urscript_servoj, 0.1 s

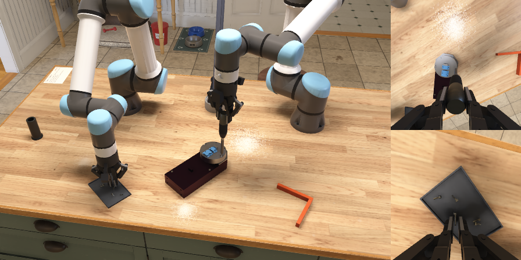R joints -3 18 120 138 90 164, 557 -311 37, 0 0 -100, 22 -97 0, 9. L joints 29 -1 103 102 90 -1, 410 72 268, 0 0 -100, 50 87 0, 30. Camera 1408 142 1025, -76 -13 -64, -16 99 -1
servoj([-0.0503, 0.3080, 2.1016, 2.4110, 1.5720, 2.8651]) # right
rq_move(227) # right
servoj([0.5077, -0.0210, 1.7966, 1.7762, 1.5706, -0.0124]) # left
rq_move(165) # left

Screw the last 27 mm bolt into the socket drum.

servoj([-0.0507, 0.3203, 2.1105, 2.4332, 1.5720, 2.8674]) # right
rq_move(226) # right
servoj([0.5072, -0.0164, 1.8068, 1.7879, 1.5698, -0.0127]) # left
rq_move(255) # left
